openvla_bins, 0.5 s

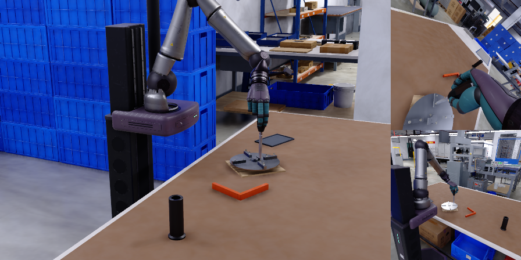R 236 -28 1814, 0 98 20, -12 20 -97, 19, tips 15 31 124, 23 63 124, 6 67 124, -10 43 56, -22 42 50. Base. Camera 682, -1 -96 -29

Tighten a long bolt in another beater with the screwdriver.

129 132 130 128 140 132 11 128 128 128 128 128 128 128 128 128 128 128 128 128 128 128 128 128 128
